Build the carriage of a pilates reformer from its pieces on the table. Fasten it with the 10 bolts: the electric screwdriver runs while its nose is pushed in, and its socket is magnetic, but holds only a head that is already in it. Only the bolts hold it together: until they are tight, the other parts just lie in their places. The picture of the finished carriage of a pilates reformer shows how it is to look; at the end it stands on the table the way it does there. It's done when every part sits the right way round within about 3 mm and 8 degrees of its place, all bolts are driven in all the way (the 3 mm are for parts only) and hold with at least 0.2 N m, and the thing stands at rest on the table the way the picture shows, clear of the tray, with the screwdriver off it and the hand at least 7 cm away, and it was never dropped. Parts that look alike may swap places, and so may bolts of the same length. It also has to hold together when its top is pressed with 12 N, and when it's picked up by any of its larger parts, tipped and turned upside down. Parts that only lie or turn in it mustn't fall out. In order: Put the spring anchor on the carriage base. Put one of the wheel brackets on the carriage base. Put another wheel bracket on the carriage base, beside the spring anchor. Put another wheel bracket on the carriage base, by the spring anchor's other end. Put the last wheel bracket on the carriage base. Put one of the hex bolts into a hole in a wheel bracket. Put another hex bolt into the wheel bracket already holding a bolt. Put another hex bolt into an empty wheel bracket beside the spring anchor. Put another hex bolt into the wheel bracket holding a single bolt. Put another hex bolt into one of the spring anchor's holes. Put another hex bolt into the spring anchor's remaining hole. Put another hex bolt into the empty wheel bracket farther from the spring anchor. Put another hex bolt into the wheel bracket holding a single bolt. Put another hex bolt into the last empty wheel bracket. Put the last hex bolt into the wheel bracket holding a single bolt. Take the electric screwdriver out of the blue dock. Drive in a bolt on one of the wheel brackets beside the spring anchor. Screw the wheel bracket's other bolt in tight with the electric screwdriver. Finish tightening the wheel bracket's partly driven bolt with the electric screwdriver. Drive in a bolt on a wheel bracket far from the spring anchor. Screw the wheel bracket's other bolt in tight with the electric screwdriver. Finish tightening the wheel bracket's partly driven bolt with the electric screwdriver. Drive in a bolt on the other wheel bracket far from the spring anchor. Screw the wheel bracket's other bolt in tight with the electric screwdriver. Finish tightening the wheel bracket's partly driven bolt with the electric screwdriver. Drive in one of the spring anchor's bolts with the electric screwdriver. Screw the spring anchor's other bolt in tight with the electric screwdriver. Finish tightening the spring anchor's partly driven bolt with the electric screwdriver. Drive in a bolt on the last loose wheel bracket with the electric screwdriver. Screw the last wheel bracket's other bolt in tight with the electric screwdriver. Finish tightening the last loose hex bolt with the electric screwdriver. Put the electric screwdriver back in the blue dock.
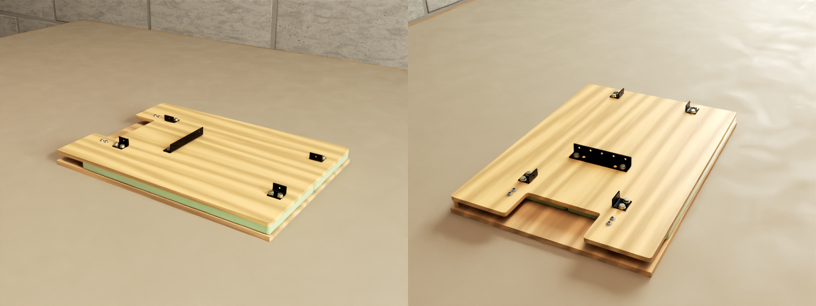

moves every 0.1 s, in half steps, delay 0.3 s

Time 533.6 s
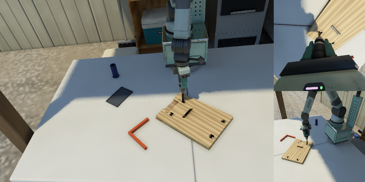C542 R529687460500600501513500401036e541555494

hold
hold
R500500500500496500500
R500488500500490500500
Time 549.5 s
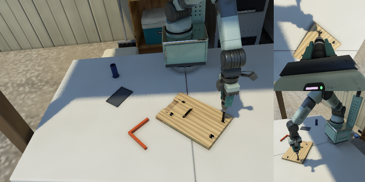C542 R570685420500600500507500400036e567573482

hold
hold
hold
R498500500
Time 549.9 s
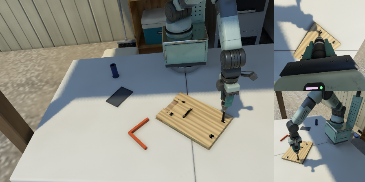C542 R570685420500600500507500400036e567573482

R498504498
R498506500
R498508500
R498508500
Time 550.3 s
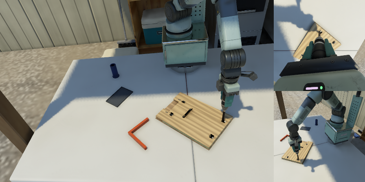C542 R570685420500600500508500400036e567573482

R500510500
hold
hold
hold
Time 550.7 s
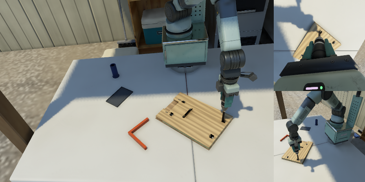C542 R570686420501600500507500400036e567574481

hold
hold
hold
hold
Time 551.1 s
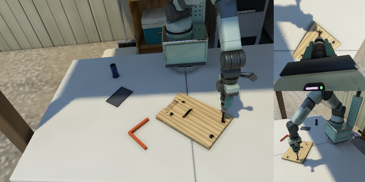C542 R570686420500600500507500400036e567574481

hold
hold
hold
R498504502
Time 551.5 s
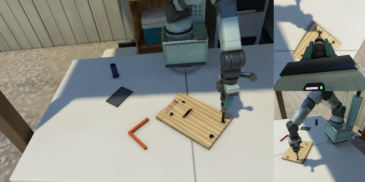C542 R570686420500600500507500400036e567574481

R502498502
hold
R500502500
hold
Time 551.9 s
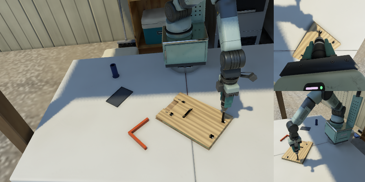C542 R570686420500600500507500400036e567574482

hold
hold
hold
hold
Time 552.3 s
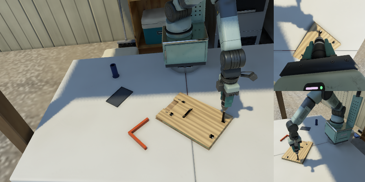C542 R570685420500600500507500400036e567573482

hold
hold
hold
hold
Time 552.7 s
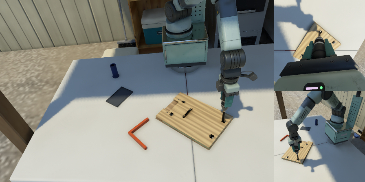C542 R570685420500600500507500400036e567573482

R500500500
R500498502
hold
R502498502
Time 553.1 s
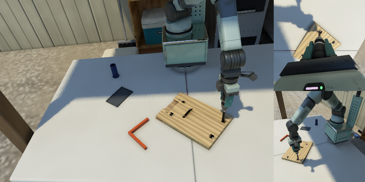C542 R570685420500600500507500400036e567573482

R500498502
R498496500
R499498496
hold
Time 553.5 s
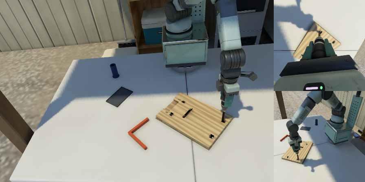C542 R570685420500600500508500400036e567573482

R502500500
R504500503
R501498504
R497498504
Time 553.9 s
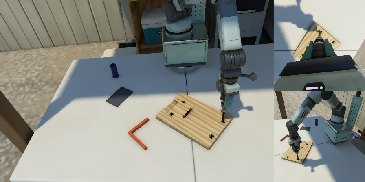C542 R570685420500600500507500400036e567573482

R498498500
R501498496
hold
R502500498
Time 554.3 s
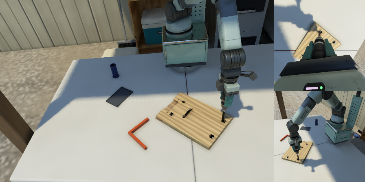C542 R570685421500600500508500400036e567573482

R502498500
R500498502
R500500502
R500502500
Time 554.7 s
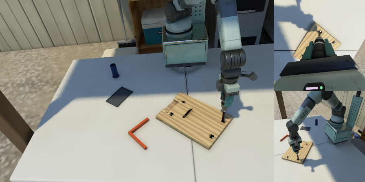C542 R570685420500600500507500400036e567574482

R502506500
R502508500
R502508500
R500508502
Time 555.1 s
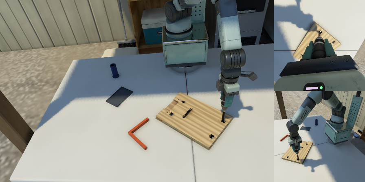C542 R570686420500600500508500400036e567574482

R500508502
hold
hold
hold
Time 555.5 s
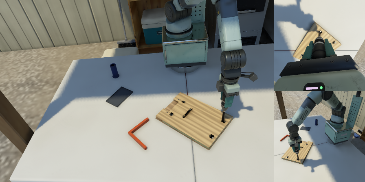C542 R570686420500600500508500400036e567574482

hold
hold
hold
hold
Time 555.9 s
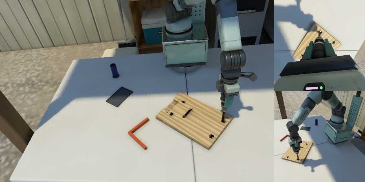C542 R570686420500600500508500400036e567574482

hold
hold
R500502500
R500498500
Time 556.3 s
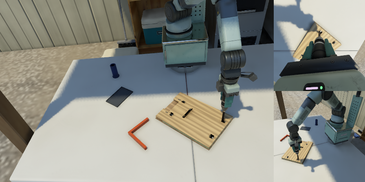C542 R570686420500600500508500400036e567574482

R500498500
hold
hold
hold
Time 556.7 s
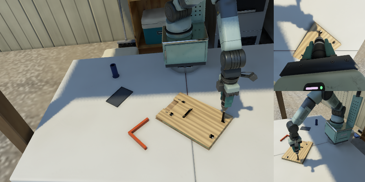C542 R570686420500600500508500400036e567574482

hold
hold
hold
hold
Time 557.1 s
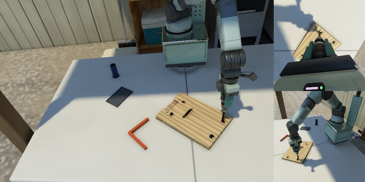C542 R570686420500600500507500400036e567574482

hold
hold
hold
R500494500
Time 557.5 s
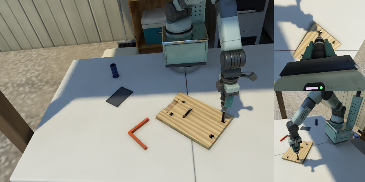C542 R570686420500600500507500400036e567574482

R498482500
R498476500
R500484498
R505496495
